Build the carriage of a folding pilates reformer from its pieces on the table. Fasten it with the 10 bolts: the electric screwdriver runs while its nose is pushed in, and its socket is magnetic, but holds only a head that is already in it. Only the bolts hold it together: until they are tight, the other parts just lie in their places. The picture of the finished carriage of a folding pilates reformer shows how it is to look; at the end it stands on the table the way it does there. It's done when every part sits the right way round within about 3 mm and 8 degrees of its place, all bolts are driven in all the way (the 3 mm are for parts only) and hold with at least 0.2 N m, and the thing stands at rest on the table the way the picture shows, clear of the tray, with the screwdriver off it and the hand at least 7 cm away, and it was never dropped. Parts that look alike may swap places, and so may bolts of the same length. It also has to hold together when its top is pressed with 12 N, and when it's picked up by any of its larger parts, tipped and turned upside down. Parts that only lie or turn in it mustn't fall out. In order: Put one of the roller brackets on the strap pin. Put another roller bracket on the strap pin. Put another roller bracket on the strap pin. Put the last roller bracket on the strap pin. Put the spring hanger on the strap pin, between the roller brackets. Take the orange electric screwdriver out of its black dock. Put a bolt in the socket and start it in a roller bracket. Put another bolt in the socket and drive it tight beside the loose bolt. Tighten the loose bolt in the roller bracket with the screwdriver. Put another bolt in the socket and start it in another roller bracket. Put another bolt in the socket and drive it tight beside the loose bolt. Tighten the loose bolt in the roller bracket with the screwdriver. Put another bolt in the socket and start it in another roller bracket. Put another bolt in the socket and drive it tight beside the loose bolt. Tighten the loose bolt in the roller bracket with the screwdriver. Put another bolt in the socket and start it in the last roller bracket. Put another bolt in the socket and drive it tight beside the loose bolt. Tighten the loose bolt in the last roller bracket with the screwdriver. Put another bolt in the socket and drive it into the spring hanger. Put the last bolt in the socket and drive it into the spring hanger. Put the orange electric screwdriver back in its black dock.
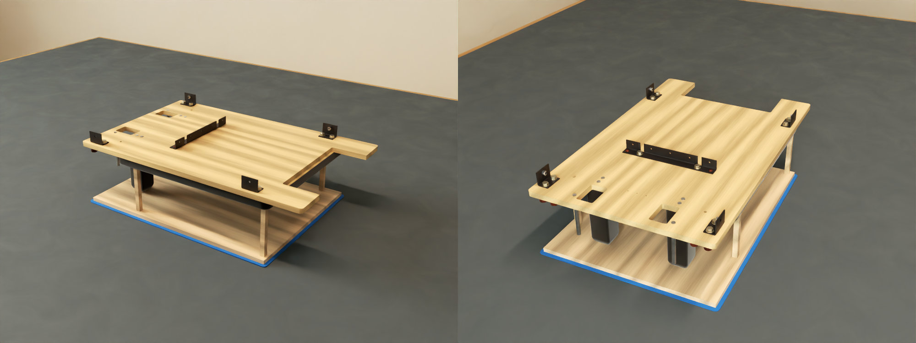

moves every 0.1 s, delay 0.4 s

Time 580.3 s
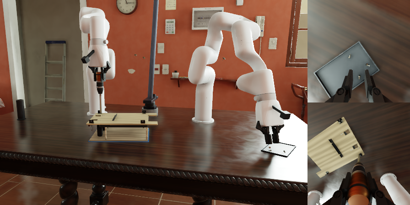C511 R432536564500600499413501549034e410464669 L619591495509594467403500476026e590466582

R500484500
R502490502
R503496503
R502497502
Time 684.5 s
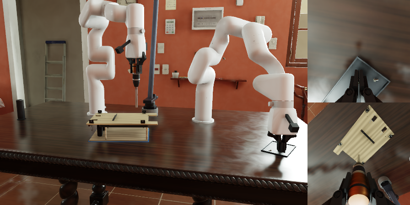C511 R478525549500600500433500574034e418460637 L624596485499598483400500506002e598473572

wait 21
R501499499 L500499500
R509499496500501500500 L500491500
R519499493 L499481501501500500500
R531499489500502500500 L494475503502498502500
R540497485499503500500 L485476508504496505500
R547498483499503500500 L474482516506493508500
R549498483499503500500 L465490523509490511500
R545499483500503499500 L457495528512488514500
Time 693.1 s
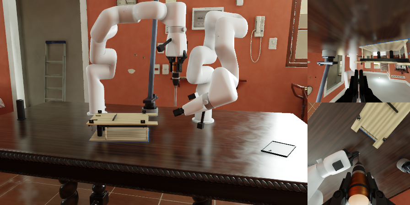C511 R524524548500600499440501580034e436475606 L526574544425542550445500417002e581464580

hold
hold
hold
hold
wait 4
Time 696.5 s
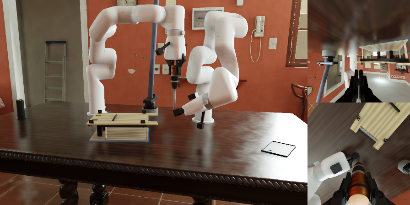C511 R523526548500600499440501580034e435474606 L526574544425542550445500417002e581464580

hold
R500501500
hold
hold
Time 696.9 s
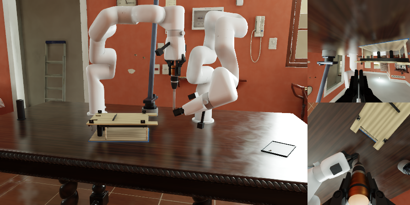C511 R523527548500600499440501580034e435474606 L526574544425543550445500417002e580464580

R500501500
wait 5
Re504496509
hold
hold
L500500500500500500514
hold
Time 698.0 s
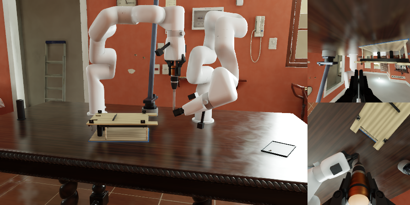C511 R523527547500600500440500580034e436474607 L526574544425543550445500417002e580464580

L500500500501500500510
hold
hold
hold
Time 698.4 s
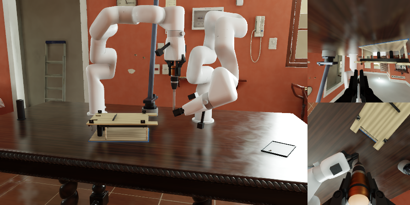C511 R523528548499600499440500580034e436474608 L526574544425543550445500417014e580464580

hold
hold
hold
hold
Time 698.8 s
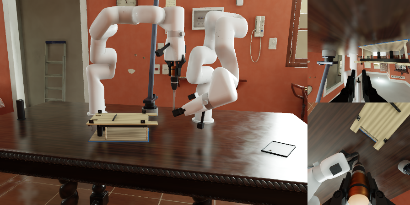C511 R523528548500600499440501580034e436474608 L526574544425542550445501417014e581464580

hold
hold
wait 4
L501500500
R499492500 L506497497
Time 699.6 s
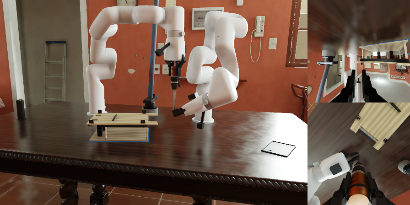C511 R523527547500600499440501580034e436474608 L526574544425542550445501417014e581465580

R498485501 L512494493500500500512
R490484501 L518494488499500498500
R480490501 L522496488500500496500
R466497500500501500500 L527498485500498492500
R456499502 L531502483500497487500
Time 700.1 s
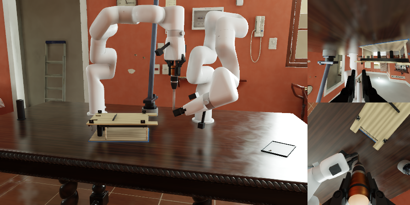C511 R523525548500600499440501580034e436474608 L529573543425543550445501417014e581464580

R449499503 L538505479500496482500
R446499502 L543507477500495478500
R445501501 L547507474499493476500
R446503502 L545506473498493476500
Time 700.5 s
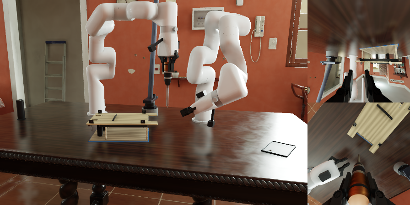C511 R510523548500600499441501581034e428467616 L539572537429551548447506415026e581464582

R448504503 L546507472497492477500
R448502503 L548507472496492477500
R450501502 L548507472496491477500
R452502503 L548507470495490476500
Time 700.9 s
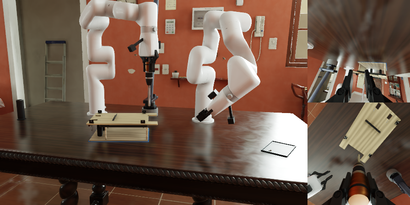C511 R488524550500600499441501581034e419461632 L558575526444572541460520411026e580463583

R457502502 L547507471495490477500
R464502501 L546506472494490478500
R472506501 L547507472493489478500
R480511501 L547507472492489479500e507503494
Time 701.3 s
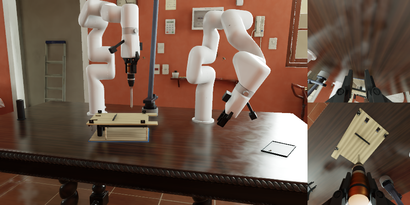C511 R467525551500600499441501581034e416460645 L578578514466589530480524405026e581464583

R489514501 L548506473492489480500
R495510499 L546504473492490481500
R498506499 L539504476492491483500
L534506480492493486500
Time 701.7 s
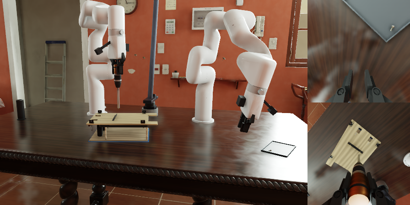C511 R455528552500600499441501581034e414460651 L597581502490598518502518402026e583465580

L524513487494495490500
L512521493497497494500
L503522497
L499516499
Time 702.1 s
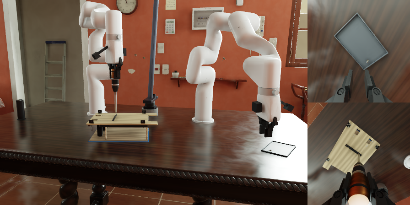C511 R453531552500600499441501581034e414460651 L615582491512599507518505402026e586467576

L499506499
hold
L499502500
hold
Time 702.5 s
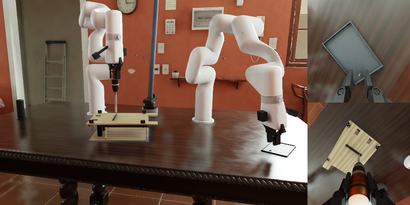C511 R453531552500600499441501581034e414460651 L618590489517598505521501402026e588470571

hold
hold
hold
hold
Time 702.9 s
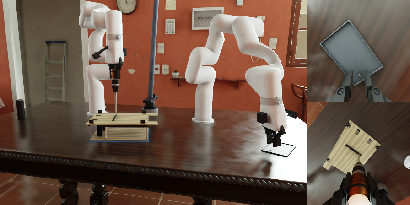C511 R453531552500600499441501581034e414460651 L618591489517598504521501402026e588470571

hold
hold
hold
hold
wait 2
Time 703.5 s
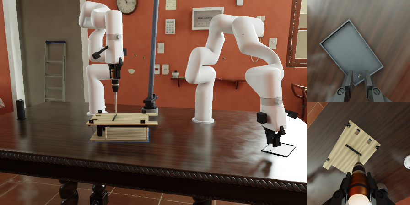C511 R453531552500600499441501581034e414460651 L618591489517598504521501402026e588470571

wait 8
R498500498
R496502498
R497505498
R499505500
R501503500
hold
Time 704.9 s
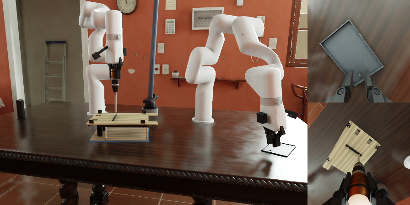C511 R453532551500600499441501581034e414460651 L618591489517598504521501402026e588470571

hold
hold
hold
hold
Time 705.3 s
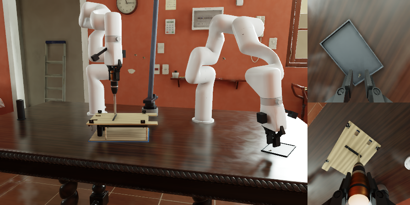C511 R452533551500600499441501581034e414460651 L618591489517598504521501402026e588470571

R499500500
R499501500
hold
R500500500
R501501500
hold
R500502501
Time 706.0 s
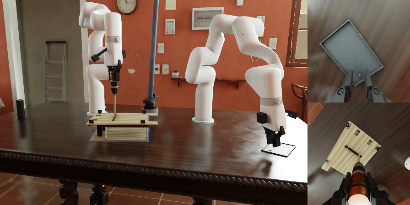C511 R452534551500600499441501581034e414460651 L618591489517598504521501402026e588470571

hold
R500501501
R500501500
hold
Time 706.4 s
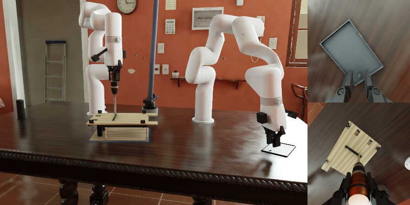C511 R452534551500600499441501581034e414460651 L618591489517598504521501402026e588470571

hold
R500500500
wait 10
R500500501
hold
hold
hold
hold
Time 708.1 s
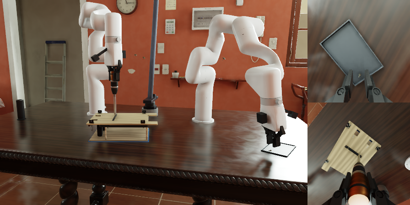C511 R452534551500600498441501581034e414460651 L618591489517598504521501402026e588470571

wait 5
Re504500501
hold
R500500500
hold
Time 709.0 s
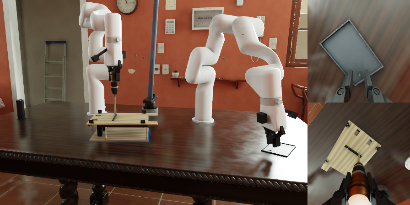C511 R452534552500600499441501581034e414460651 L618591489517598504521501402026e588470571

R500501500
R500501500
R500501500
hold
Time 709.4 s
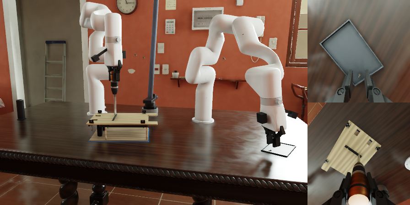C511 R452534552500600499441501581034e415460651 L618591489517598504521501402026e588470571

R500500500
hold
hold
hold
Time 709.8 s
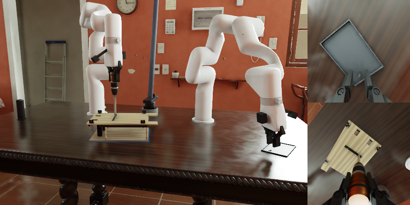C511 R452535552500600499441501581034e415460651 L618591489517598504521501402026e588470571

hold
hold
hold
R500500500
hold
hold
R500501500
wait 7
R500503500
hold
R500504500
hold
R500504500
R500504500
hold
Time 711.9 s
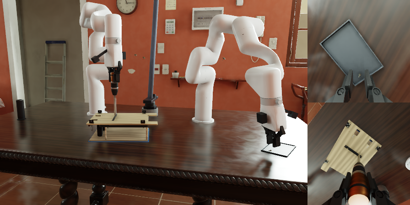C511 R452535551500600499441501581034e415460651 L618591489517598504521501402026e588470571

R500504500
hold
R500504500
R500504501
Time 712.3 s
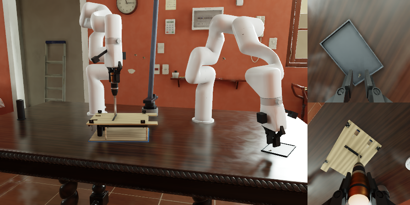C511 R452536551500600499441501581034e415460651 L618591489517598504521501402026e588470571

hold
hold
R500504500
R500505500
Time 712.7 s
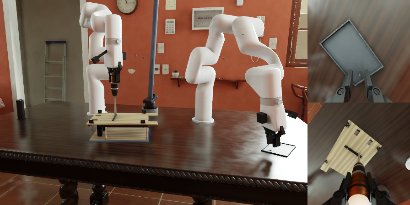C511 R452536551500600499441501581034e415460651 L618591489517598504521501402026e588470571

hold
hold
hold
hold
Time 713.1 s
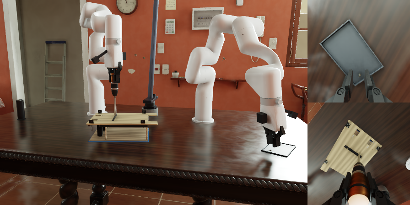C511 R453536551500600499441501581034e415460651 L618591489517598504521501402026e588470571

hold
hold
R499504500
hold
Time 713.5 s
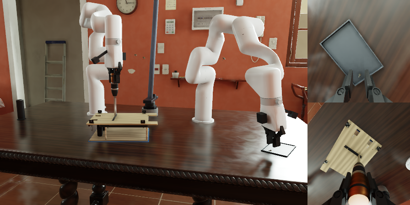C511 R453536551500600499441501581034e415460651 L618591489517598504521501402026e588470571

R499505501
hold
R500504501
hold
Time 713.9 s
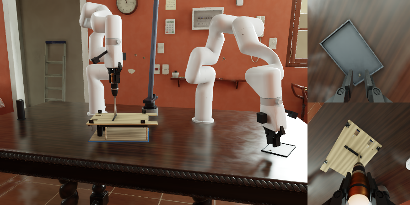C511 R452536551500600499441501581034e415460651 L618591489517598504521501402026e588470571

R500504500
hold
hold
hold
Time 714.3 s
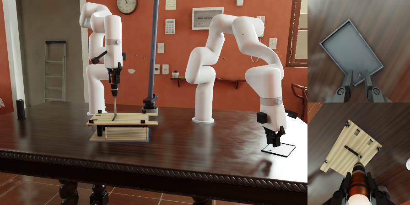C511 R452537551500600499441501581034e415460651 L618591489517598504521501402026e588470571

hold
hold
hold
hold
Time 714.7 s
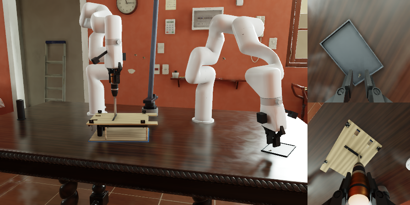C511 R452537551500600499441501581034e415460651 L618591489517598504521501402026e588470571

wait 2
R500502501
R499498501
R500492500
R500486499
R502483499
R504487500
R504496502
hold
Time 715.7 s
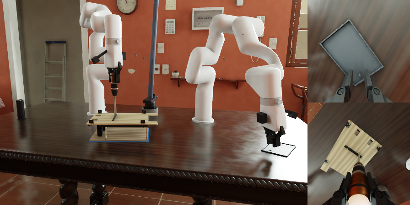C511 R452535552500600499441501581034e415460651 L618591489517598504521501402026e588470571

hold
hold
hold
hold
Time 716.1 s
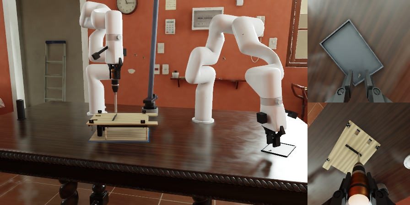C511 R454531552500600499441501581034e415460651 L618591489517598504521501402026e588470571

hold
hold
R501499501
hold
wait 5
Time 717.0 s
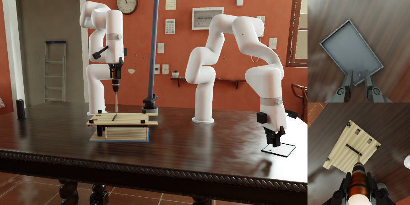C511 R454531552500600499441501581034e415460652 L618591489517598504521501402026e588470571

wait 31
L500500500500500500487
L500502500
L500506499500498500500
L500509499
L500509498
L500506499
hold
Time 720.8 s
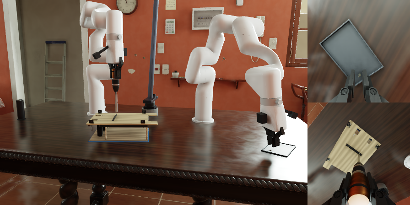C511 R454531552500600499441501581034e415460652 L618592489517598505522501402013e588470570

hold
hold
hold
hold
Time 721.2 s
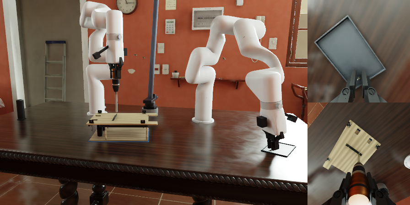C511 R454531552500600499441501581034e415460652 L617594489517598505522501403013e589472568

L501501500
L501503500
L500504500
L500504500
L500504500
L500505501e505502499
L500500500e500500500
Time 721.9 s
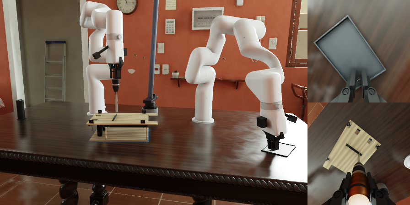C511 R454531552500600499441501581034e415460652 L618595489517598505523501403013e589472568

hold
hold
hold
hold
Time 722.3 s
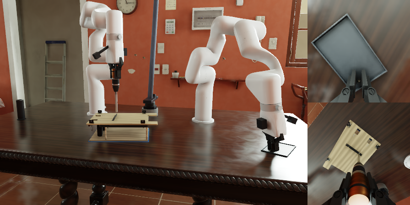C511 R454531552500600499441501581034e415460652 L618596489517598504522501403013e590472568

hold
hold
hold
L499500500
L499501500500500500487
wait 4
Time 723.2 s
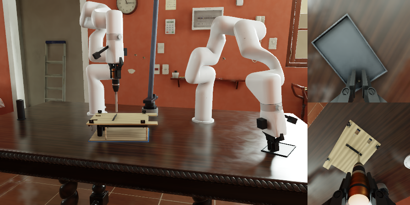C511 R454531552500600499441501581034e415460652 L618596489517598505523501403013e589472568

hold
hold
hold
hold
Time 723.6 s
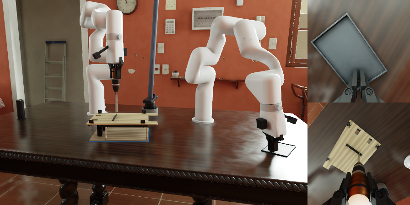C511 R454531552500600499441501581034e415460652 L617596489517598505522501403006e589472568

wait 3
L500499501
L500495501
L501491501
L505491503
L508497507
L507504506
L502506501
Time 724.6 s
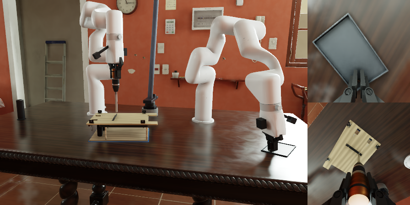C511 R454531552500600499441501581034e415460652 L617595489517598505522501403006e589471569

hold
L500502500
hold
hold
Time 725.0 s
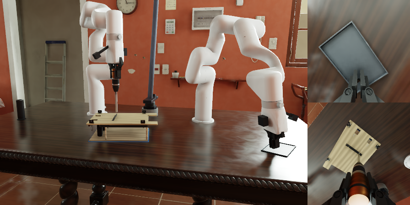C511 R454531552500600499441501581034e415460652 L620594491517599505523501403006e589471569

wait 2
L500502500
L500503500
L500504500
L500502500
L500500500
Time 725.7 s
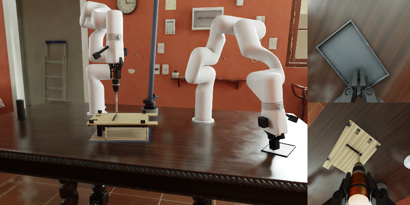C511 R454531552500600499441501581034e415460652 L620595491517598505522501403006e589471569

L500500501
hold
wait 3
L500500500500500500514
L500500500500500500506
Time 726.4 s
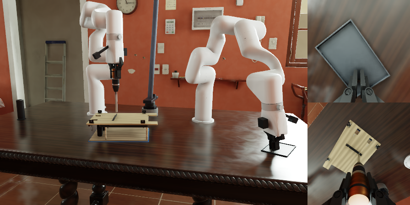C511 R454531552500600499441501581034e415460652 L620596491517598505522501403006e589472569

hold
hold
hold
hold
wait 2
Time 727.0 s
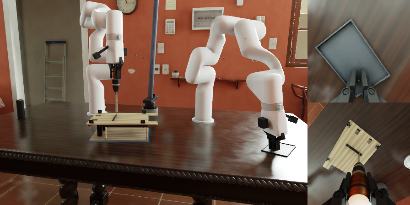C511 R454531552500600499441501581034e415460652 L620596491517598505522501403012e589472569

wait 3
L500497499
L499491499
L499486499500503500514
L499488500501510502500
L499494501503518503500
L499498500504527505500
L497499499504533506500
L499500500504538506500
